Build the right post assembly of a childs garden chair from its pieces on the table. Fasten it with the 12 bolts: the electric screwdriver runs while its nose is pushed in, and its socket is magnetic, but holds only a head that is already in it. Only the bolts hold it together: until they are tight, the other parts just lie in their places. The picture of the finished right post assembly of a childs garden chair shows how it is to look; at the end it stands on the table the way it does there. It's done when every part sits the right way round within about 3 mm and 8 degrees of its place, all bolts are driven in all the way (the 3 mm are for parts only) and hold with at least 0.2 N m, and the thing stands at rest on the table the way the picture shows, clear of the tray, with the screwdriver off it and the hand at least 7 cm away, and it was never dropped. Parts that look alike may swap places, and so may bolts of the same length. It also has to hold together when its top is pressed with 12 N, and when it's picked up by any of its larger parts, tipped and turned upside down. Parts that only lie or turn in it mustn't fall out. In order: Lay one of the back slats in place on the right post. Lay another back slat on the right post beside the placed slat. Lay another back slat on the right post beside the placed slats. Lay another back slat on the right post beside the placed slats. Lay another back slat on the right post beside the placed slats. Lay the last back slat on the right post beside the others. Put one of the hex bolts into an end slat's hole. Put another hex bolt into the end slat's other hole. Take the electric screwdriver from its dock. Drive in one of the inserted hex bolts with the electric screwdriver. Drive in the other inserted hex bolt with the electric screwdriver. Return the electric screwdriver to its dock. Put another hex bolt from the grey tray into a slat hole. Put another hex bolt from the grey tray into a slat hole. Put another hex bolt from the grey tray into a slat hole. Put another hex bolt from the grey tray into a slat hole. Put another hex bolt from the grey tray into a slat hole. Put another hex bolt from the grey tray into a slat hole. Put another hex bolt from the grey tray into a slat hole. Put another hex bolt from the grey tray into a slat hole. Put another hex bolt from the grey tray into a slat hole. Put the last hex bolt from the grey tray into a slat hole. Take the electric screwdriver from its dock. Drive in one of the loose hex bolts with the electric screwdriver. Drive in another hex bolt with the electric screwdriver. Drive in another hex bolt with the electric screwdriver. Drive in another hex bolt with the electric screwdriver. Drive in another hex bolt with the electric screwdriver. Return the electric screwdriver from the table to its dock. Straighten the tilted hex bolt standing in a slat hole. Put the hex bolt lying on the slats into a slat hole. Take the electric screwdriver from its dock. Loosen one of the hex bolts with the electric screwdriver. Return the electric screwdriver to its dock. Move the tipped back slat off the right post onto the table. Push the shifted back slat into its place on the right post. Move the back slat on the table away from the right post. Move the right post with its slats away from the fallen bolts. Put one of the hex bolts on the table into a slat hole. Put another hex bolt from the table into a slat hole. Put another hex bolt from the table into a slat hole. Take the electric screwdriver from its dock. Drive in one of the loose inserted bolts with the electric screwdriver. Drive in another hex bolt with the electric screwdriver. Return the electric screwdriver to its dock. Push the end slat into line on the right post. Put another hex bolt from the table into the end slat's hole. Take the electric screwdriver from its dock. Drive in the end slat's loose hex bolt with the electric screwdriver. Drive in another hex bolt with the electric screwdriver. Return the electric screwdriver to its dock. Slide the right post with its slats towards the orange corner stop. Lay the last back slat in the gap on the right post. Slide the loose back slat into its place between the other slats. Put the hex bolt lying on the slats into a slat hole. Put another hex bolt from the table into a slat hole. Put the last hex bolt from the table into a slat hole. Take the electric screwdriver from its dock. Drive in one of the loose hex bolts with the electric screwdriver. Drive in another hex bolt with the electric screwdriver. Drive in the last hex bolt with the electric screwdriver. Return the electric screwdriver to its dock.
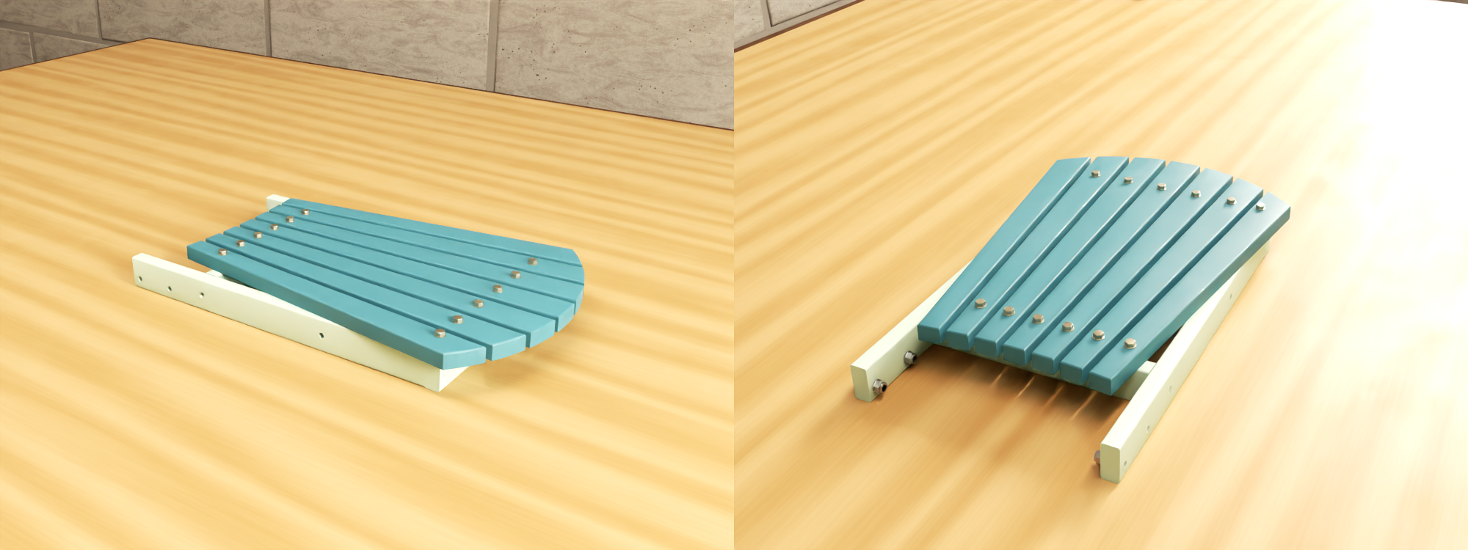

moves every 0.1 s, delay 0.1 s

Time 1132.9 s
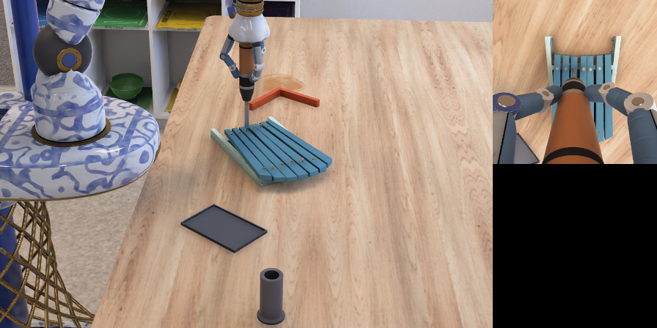C529 R501681684496600507600504493029t500476645i520509645m483514644e448571643

hold
hold
Rm521485487
hold
hold
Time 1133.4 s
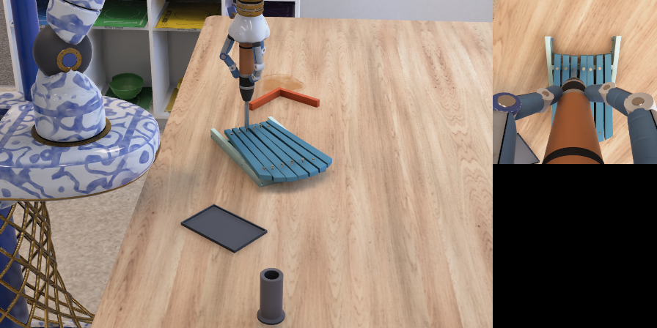C529 R501681684496600507600504493029t500476645i520509645m483514644e448571643

hold
hold
hold
hold
hold
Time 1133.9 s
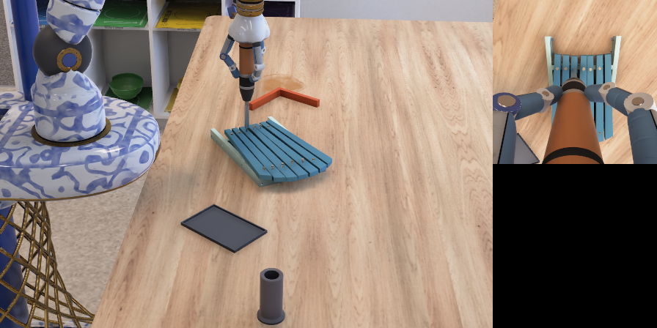C529 R501681684496600507600504493029t500476645i520509645m483514644e449571643

hold
hold
hold
hold
Rm521484486
